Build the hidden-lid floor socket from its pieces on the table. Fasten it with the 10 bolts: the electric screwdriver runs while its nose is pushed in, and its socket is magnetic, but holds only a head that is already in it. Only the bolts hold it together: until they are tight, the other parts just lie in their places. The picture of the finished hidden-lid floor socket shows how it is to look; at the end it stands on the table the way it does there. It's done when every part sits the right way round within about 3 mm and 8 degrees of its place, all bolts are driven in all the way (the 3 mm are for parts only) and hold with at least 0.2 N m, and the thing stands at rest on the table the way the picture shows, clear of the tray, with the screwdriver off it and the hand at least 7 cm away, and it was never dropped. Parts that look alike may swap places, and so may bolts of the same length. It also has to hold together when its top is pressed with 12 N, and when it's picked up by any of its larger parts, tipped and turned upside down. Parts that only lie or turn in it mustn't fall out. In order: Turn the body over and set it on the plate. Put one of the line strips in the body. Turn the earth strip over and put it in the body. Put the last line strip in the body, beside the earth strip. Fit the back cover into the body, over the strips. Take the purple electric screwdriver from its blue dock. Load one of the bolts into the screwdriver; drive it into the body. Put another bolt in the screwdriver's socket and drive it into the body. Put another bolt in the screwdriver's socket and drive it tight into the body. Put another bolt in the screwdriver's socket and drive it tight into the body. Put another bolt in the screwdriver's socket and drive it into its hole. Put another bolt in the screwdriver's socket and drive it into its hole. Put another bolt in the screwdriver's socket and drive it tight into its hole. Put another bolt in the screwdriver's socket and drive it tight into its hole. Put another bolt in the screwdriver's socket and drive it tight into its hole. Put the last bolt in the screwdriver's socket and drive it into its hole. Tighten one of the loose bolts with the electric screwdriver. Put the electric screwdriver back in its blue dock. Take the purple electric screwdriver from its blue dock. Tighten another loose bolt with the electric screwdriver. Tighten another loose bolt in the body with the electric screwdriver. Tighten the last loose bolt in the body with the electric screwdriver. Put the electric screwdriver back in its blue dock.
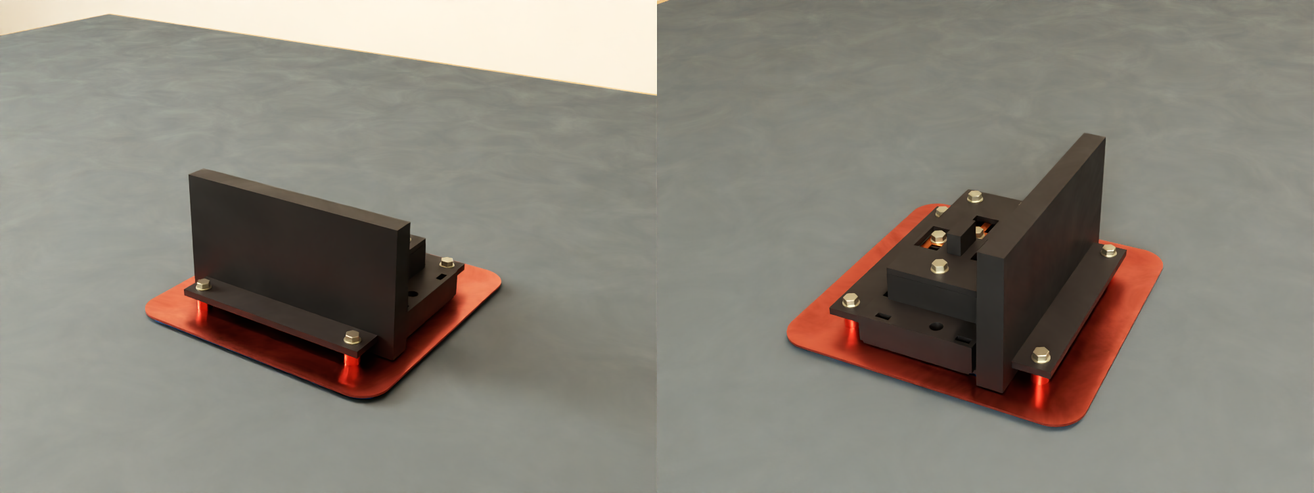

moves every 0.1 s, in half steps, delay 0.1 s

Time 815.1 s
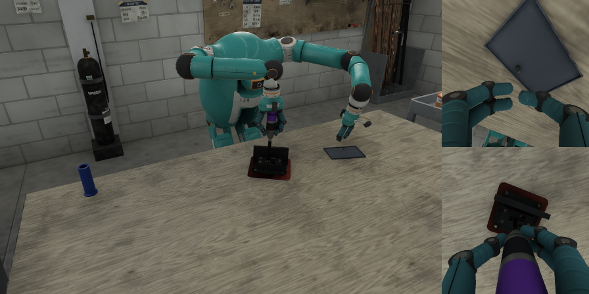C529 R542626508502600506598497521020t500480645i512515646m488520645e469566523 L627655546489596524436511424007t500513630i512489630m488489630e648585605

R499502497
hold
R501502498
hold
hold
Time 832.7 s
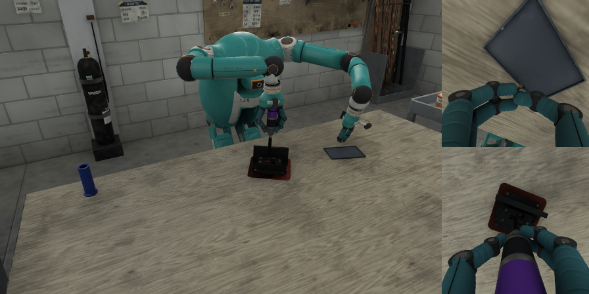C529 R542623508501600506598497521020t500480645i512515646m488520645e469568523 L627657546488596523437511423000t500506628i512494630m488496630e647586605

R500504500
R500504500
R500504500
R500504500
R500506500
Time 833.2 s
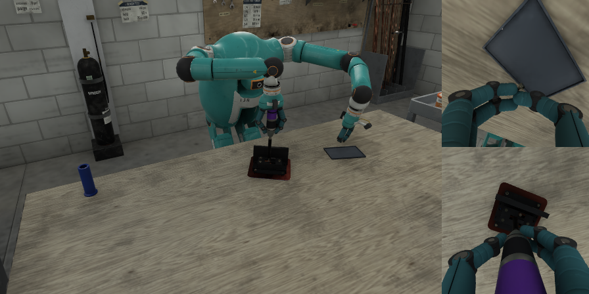C529 R542624508501600506598497521020t500480645i512515646m488520645e469568523 L627657546488596523437511423000t500506628i512494630m488496630e647586605

R500504500
R500504500
R500504500
R500504500
R502504501
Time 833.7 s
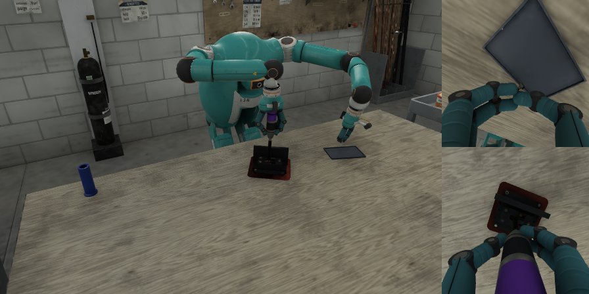C529 R542626508501600506598497521020t500480645i512515646m488520645e469569522 L627657546488596523437511423000t500506628i512494630m488496630e647586605

R502504501
R500498500
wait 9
R500500500
R501500498 Lt500499500
hold
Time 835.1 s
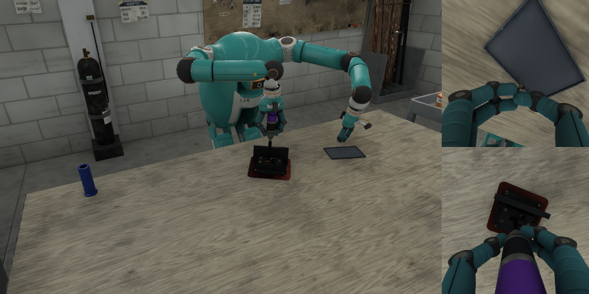C529 R542626508501600506598497521020t500480645i512515646m488520645e469570522 L627657546488596523437511423000t500506628i512494630m488496630e647586605

R501500498
R502502501
hold
R501500503 Li500503498
R500500504
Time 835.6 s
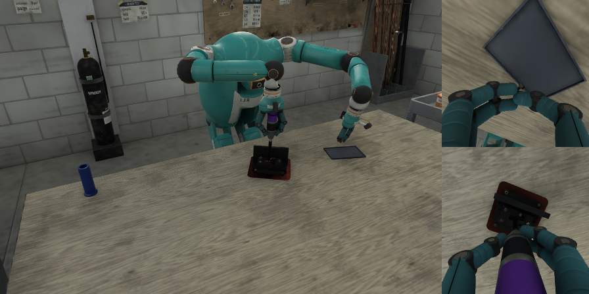C529 R542626508501600506598498521020t500480645i512515646m488520645e469570522 L627657546488596523437511423000t500506629i512494630m488496630e647586605

hold
R497500501
R497500498
R498500496
R498500495
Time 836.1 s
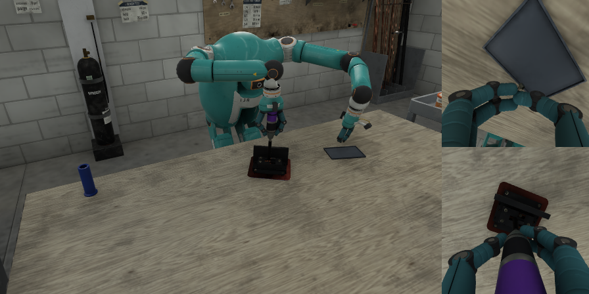C529 R542626508501600506598497521020t500480645i512515646m488520645e469570522 L627657546488596523437511423000t500506629i512495630m488496630e647586605

hold
R502500501
hold
hold
hold
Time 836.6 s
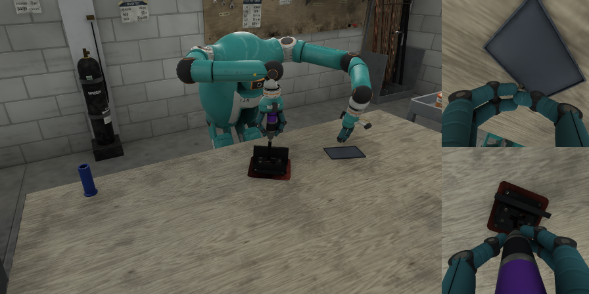C529 R542626508501600506598497521020t500480645i512515646m488520645e469570522 L627657546488596523437511423000t500506629i512495630m488496630e647586605

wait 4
R502502501
R502506501
R499510502m500473486
R500510500
R500508500
